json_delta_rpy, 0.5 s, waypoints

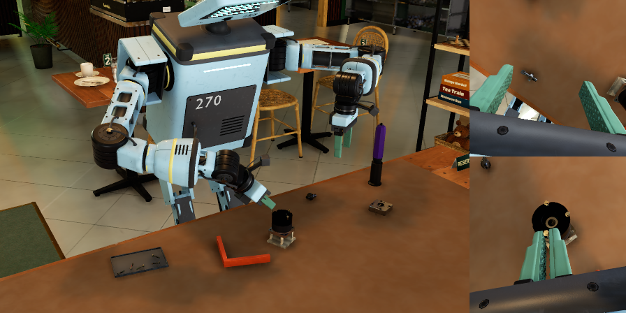R 477 -63 139, -2 69 -73, 100 0 -2, 6. L 430 247 223, 0 0 -100, 50 -87 0, 80. Camera 1559 -826 870, -78 47 -40, 52 86 -1

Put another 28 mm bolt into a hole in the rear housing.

{"right": {"position": {"x": 1.7, "y": 5.8, "z": -11.4}, "rotation": {"roll": 0.9, "pitch": -1.2, "yaw": 0.7}, "grip": 0.04}, "left": {"position": {"x": 0.0, "y": 0.0, "z": 0.5}}}
